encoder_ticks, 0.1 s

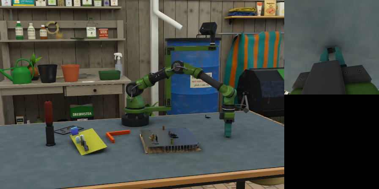R joints -55 59 -12 59 -9 74 132, 373 427 16, 0 0 -100, -94 33 0, 24. Camera 1863 -316 510, -97 19 -17, 19 98 -1
1425,2721,1912,2721,1945,2887,3549,24

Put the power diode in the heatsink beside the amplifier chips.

1424,2717,1911,2724,1944,2890,3548,21
